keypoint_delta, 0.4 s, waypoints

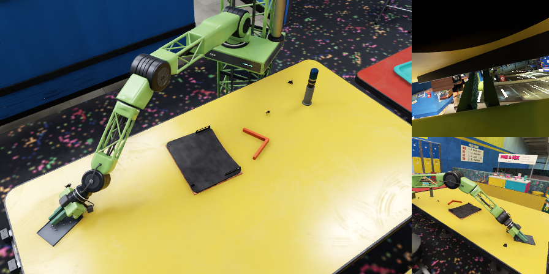R -628 1199 677, -75 46 -48, 54 0 -84, 12. Base. Camera 1971, -2 73 68, 100 3 0

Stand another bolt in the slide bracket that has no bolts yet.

R498503499
